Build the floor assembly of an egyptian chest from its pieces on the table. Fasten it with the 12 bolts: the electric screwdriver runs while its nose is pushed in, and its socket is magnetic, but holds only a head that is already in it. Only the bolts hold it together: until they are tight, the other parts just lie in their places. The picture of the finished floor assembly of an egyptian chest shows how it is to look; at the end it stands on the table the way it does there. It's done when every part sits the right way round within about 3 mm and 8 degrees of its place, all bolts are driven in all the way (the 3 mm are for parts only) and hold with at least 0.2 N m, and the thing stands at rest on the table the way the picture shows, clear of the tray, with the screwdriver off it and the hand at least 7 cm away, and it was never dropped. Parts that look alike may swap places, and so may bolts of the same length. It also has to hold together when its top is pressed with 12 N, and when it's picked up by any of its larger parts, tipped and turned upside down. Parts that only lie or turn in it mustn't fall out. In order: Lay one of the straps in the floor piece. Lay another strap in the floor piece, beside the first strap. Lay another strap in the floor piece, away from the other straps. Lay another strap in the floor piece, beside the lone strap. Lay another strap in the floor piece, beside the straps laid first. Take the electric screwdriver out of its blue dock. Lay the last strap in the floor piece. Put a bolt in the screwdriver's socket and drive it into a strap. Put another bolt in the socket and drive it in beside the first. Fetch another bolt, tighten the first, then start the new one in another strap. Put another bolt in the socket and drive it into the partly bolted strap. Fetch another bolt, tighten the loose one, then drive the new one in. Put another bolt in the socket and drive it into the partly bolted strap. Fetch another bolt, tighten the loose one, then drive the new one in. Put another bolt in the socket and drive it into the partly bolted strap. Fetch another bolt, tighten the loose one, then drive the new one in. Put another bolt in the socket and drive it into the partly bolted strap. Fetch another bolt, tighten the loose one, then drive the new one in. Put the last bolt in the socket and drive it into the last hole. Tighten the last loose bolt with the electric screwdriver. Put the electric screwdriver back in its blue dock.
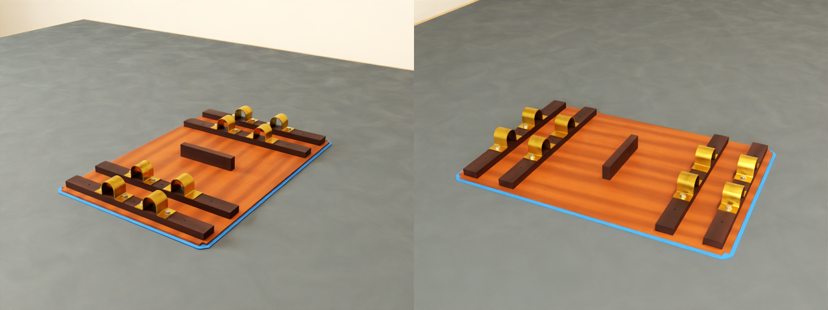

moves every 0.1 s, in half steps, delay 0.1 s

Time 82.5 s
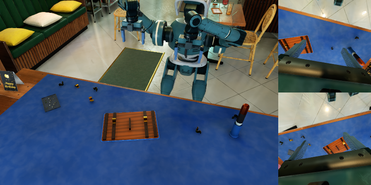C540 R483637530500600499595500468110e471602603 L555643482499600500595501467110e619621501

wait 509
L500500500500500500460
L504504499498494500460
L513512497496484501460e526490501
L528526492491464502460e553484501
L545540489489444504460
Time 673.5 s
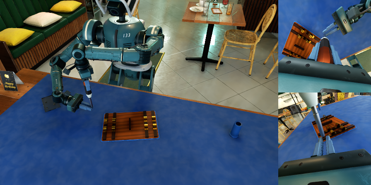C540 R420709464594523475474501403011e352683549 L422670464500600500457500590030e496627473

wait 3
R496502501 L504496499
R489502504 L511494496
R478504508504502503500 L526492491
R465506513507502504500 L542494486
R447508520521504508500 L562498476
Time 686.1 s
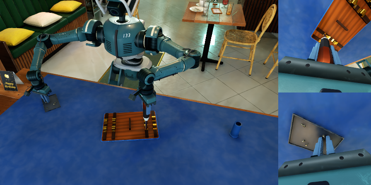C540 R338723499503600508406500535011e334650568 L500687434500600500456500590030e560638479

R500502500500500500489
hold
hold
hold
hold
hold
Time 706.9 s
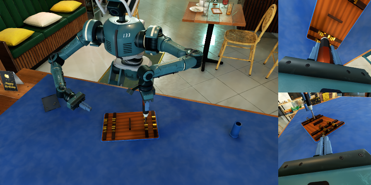C540 R418711464585527454452500412002e347682558 L499688442500600499476501597031e563640482

hold
hold
hold
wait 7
L502506500500498500500
L502504500500494500500
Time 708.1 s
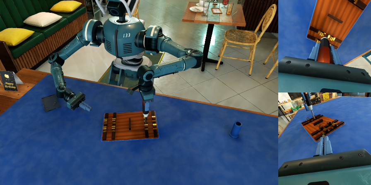C540 R418711464585527454452500412002e347682558 L499688442500600499476501597031e563640482

L502502500500492500500
L502498500
L500496500
L500494500
L504490503
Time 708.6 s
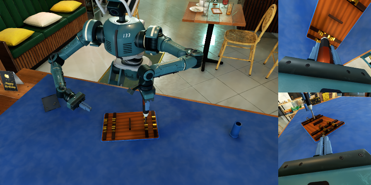C540 R418711464585527454452500412002e347682558 L500688442500600499472501596031e564640482

L511488508
L514490509
hold
hold
hold
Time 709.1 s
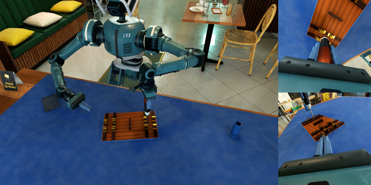C540 R418711464585527454452500412002e347682558 L502686444500600499472501596031e565639483

hold
hold
hold
hold
hold
hold
hold
L500498502
hold
hold
hold
hold
hold
hold
hold
L500498500
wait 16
L500494500
L500490500
L498480500
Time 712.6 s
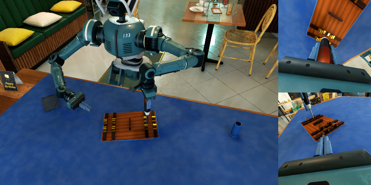C540 R418711464585527454452500412002e347682558 L502686444500600499472501596031e565639483

L496470501
L485466505
L468466508500504500500e478480487
L444470513500508500500
L425476519500508500500
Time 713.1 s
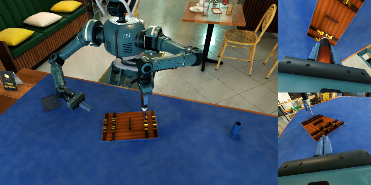C540 R418711464585527454452500412002e347682558 L494678445500600499475501597031e560635480

L414482521500510500500
L410484522500510500500
L407484524500510500500
L406484522500512502500
L406484522500512502500e422482480
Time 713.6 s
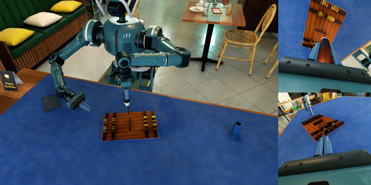C540 R418711464585527454452500412002e347682558 L469674451500600500484500599031e540632472

L406484522500510500500
L406484522500510500500
L406486522500512502500
L405484523500512502500
L405484523500510500500
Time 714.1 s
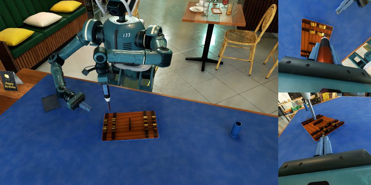C540 R418711464585527454452500412002e347681558 L443670457500600500495500600031e516628469

L410488522498510500500
L416492522498510502500
L435496517500508502500
L455502511500506502500
L474508505
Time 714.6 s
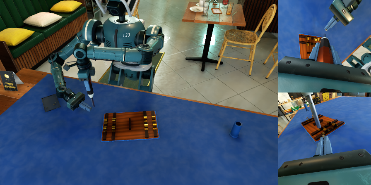C540 R418711464585527454452500412002e347681558 L424669462500600500503500600031e498627472

L492508500
L500504500
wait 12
L500498500
hold
hold
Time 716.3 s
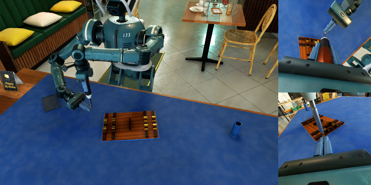C540 R418711464585527454452500412002e347681558 L422670463500600499503501600031e496627473

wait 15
R502498500
R505494497
R507494497
R509496498
R508496500
R506496501
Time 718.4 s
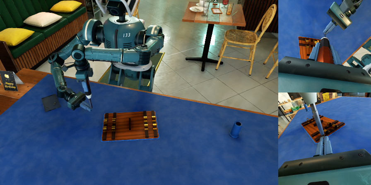C540 R420709463585527454453500412002e347681557 L422670463500600499503501600031e496627473

R504496503
R500496500
R500496500
R500496500
R500496500 L500498500500504500500
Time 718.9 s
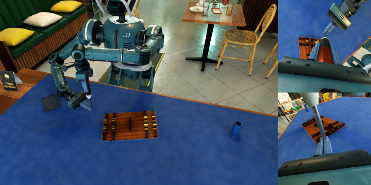C540 R420709463585527454452500412002e347681557 L422670463500600500503500600031e496627473

L500498500500512500500
L500500500500516500500
L500500500500516500500
L500498500500512500500
L500498500500506500500
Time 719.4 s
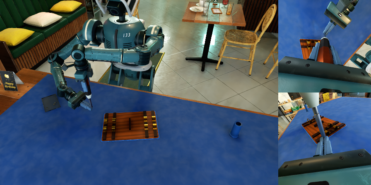C540 R420708463585527454452500412002e347681557 L422670462500600500516500599031e495628473

hold
hold
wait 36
R500500500500500500514
R500500500500500500512
hold
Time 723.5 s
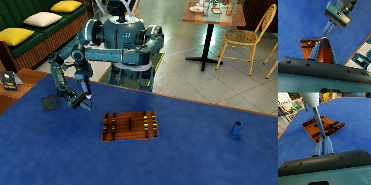C540 R420708463585527454452500412010e347681557 L422670462500600500516500599031e495628473

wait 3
R500500502 L502496500
R493502505 L508494500
R484502509 L519494498
R472504515506502501500 L538494495
R461508519516504503500 L560496494
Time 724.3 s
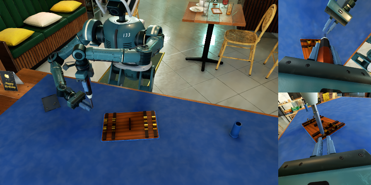C540 R418709464585527454452500412014e346680558 L424670462500600500516500599031e498628472

R448510524532510504500 L581500494500498500500
R438510526548516506500 L595506495
R429512526562524509500 L601508494500498498500
R423512527569532512500e470418506 L603508495e600504502
R421510527571538514500 L603506497502498500500
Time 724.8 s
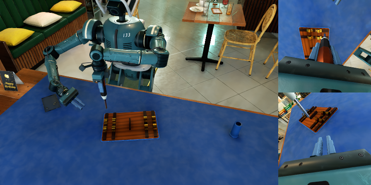C540 R403711471577547457441527424014e339668563 L446671460500600499515501599031e520630469

R421510529568544516500 L603506497502496500500
R423512529564550517500 L603508495
R421512529561554519500 L603508495500498498500
R421510529557556520500 L603506495
R416508530552560523500 L603506497500498500500
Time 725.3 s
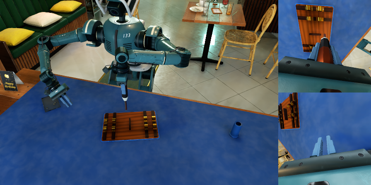C540 R382713479551581470414547482014e335651565 L475674459500600500513500599031e547633474

R416508530547564528500 L603508497
R420508531543564529500 L599510496500498498500
R423506529537564530500 L591510496e567508551
R427508526528560530500 L577514495500498500500
R443512521519548526500 L556520497500498500500
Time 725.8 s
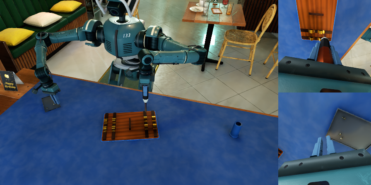C540 R360715486515598489416518551014e335644563 L502677458500600500511500599031e570637487

R460518514512534519500 L535524499
R478522508506518509500 L515524499
R491522504503508505500 L504522501
R500516502 L502516500
R502508498 L500508500
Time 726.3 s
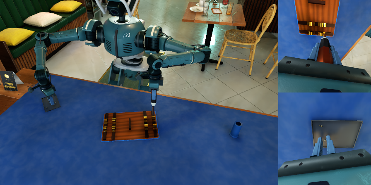C540 R350720490498600498432500574014e336645561 L511684458500600500510500599031e576640493

R500504498
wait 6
L500498500
hold
hold
hold
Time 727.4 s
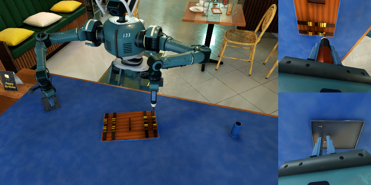C540 R351721489498600498432500573014e336645560 L511685458500600500510500599031e576640493

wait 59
L500500498
L500502498
L500502498
hold
L500500500
L500502500
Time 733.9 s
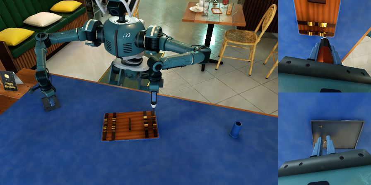C540 R351721489498600498432500573014e336645560 L511686457500600500510500599031e576641493

L500502500
L500502500
L500502500
L500502500
L500502500
L500498500
hold
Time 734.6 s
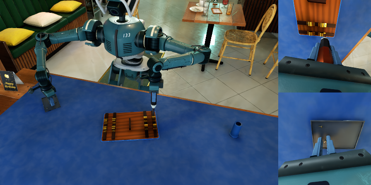C540 R351721489498600498432500573014e336645560 L511687457500600500510500599031e576641493

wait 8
R500502500
R502504502
R502506502
R500508502
R500508500
R500506500
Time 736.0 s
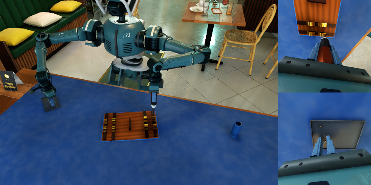C540 R351722490498600498432500573014e336645560 L511687457500600500510500599031e576641493

R500504500
hold
R500502500500500500493
hold
hold
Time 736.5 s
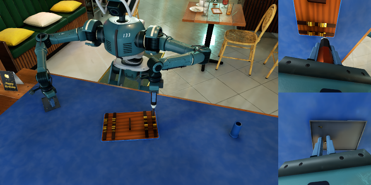C540 R351723490498600498432500573009e336646560 L511687457500600500510500599031e576641493

hold
hold
R500502502500500500497
hold
hold
R500502500500500500507
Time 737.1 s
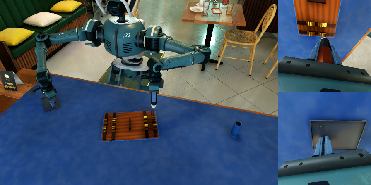C540 R351723490498600498432500573006e336646560 L511687457500600500510500599031e576641493

hold
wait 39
L500498502
hold
L498498502
L498500502
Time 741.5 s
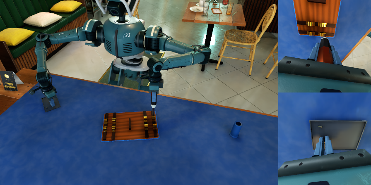C540 R351723490498600498432500573006e336646560 L511687457500600500510500599031e576641493

hold
L500500500
L500502500
L500504500
R500500500 L500498500
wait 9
R500498500
R500494500
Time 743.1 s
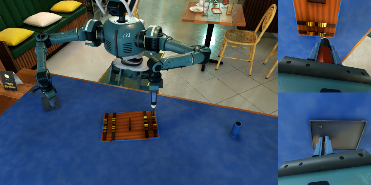C540 R351723490498600498432500573006e336646560 L511687457500600499510501599031e576641493

R498488498
R499484494
R500490492
R500498490
R500506492
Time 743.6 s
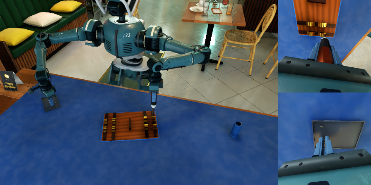C540 R351720489498600498432500573006e336645560 L511687457500600499510501599031e576641493

R499514496500502500500
R498514498
R500508500500500500514
R500504500500500500507
hold
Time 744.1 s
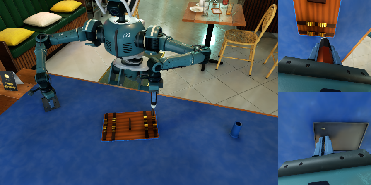C540 R351723487498600498433500574011e336646558 L511687457500600499510501599031e576641493

hold
hold
hold
hold
R500496500
R500492500500502500500
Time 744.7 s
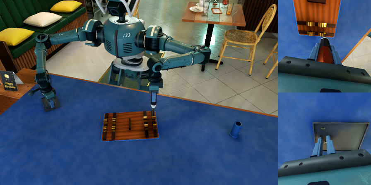C540 R351723487498600498433500574013e337646558 L511687457500600499510501599031e576641493

R505488503500516498500
R511488504501534494500
R515492505504554491500
R521498508505568487500
R517502508504558489500
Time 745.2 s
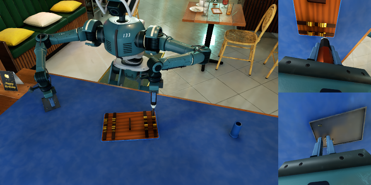C540 R353720488503600500459501591013e336646559 L511687457500600499510501599031e576641493

R511502504505538495500
R506500501503520496500
R502500500
hold
hold
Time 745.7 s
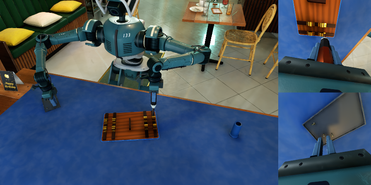C540 R355720489508600501484500599013e336646559 L511687457500600499510501599031e576641493

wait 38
R500500500500502500500
R500500500502506500500 L500502500
R502500500502510502500 L500504500
R502500498500514502500 L500508500
R500500498500514500500 L500510500
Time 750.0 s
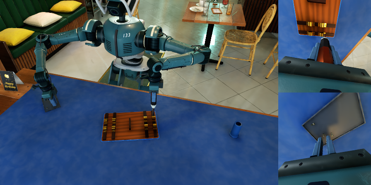C540 R356720489507600501488499599013e336646559 L511687457500600499510501599031e576641493

R500504500 L500510500
R500506500500502500500e500494498
R500506500
R500506498
R500508500
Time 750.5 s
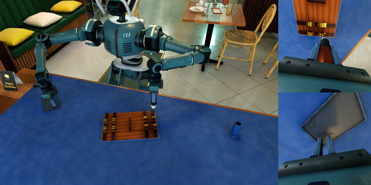C540 R356721489507600501494500600013e336646558 L511688457500600499510500599031e576641493

R500506500
R500504500
R500502498500500500487
L502504500
L502500500
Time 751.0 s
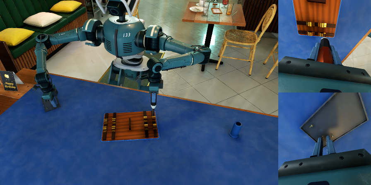C540 R356723488507600501494500600011e336646558 L511688457500600499510501599031e576641493

hold
hold
hold
hold
hold
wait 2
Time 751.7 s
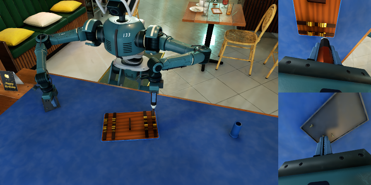C540 R356723488507600501494500600002e336646558 L511687457500600499510501599031e577641494

hold
hold
hold
hold
hold
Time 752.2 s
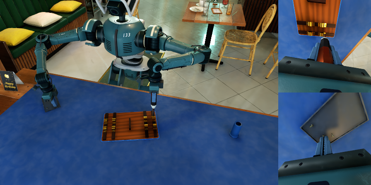C540 R356723488507600501494500600002e336646558 L511687458500600499510501599031e577641494

hold
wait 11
R500498500 L500502500500496500500
R498492500 L500502500500492500500
R500484500500498498500 L500500500500492500500
R507474497498492498500 L500498500
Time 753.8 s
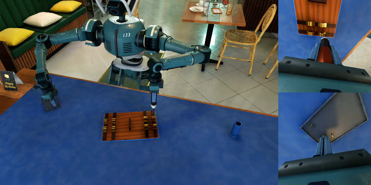C540 R355722488507600501494500600002e336646558 L511687458500600499507501600031e577641494

R518472493493480493500 L498496500
R529476488487464485500 L498490500
R542484484480446480500 L504488499
R555492481470432477500 L512488500500500500500
R562496478462424476500 L514494503
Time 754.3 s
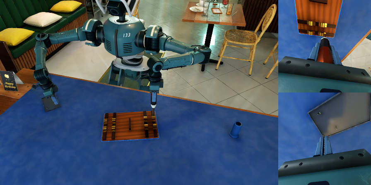C540 R362716486518598495468511594002e336646560 L511686457500600499506501600031e577641493

R562498476456422477500 L508498502
R562498476451424482500 L502498500
R560498476446428485500
R560496476444430486500
R560494478439434490500
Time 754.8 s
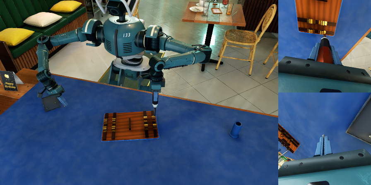C540 R378715480546586478423551538002e336652563 L513686458500600500506500600031e578641495

R562494478435438491500
R560494478430440494500e506534501
R560492478425444497500
R560492478423450498500
R559492479420456500500
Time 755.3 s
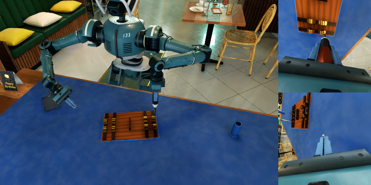C540 R394714474569563464428553456002e337662563 L513686458500600500506500600031e578641495

R559492479420462502500
R557492479430470502500
R553492478444478503500
R550490477463486503500
R543490478481494502500
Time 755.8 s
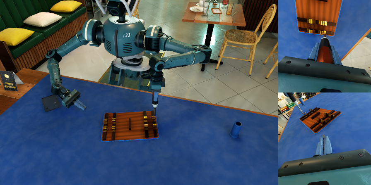C540 R411712468582535455451504413002e345679561 L513686458500600500506500600031e578641495

R532492482494498501500
R520494490
R511498494
hold
hold
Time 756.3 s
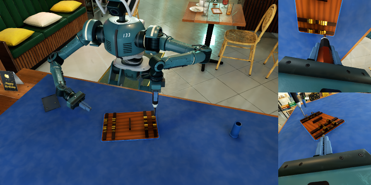C540 R418711464583533455453499412002e347680557 L513686458500600500506500600031e578641495

hold
hold
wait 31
L500494500
L500490500
L498482502
